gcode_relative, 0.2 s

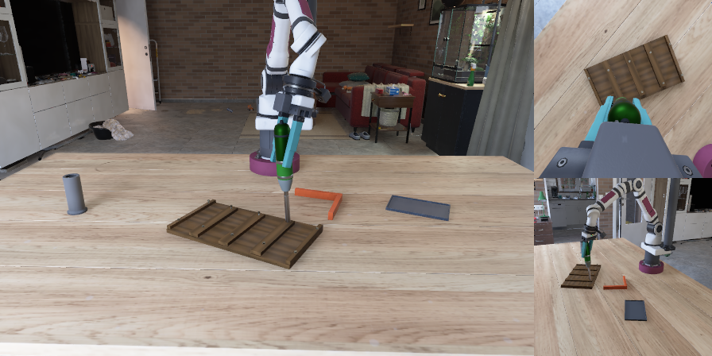R 453 21 172, 15 -22 -96, -82 -58 0, 35. Camera 1231 17 410, -94 -3 -34, -3 100 0

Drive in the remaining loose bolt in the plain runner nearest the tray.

G91 G1 X8.8 Y-12.0 Z-3.0 A4.2 B3.4 C-0.2 S25.6
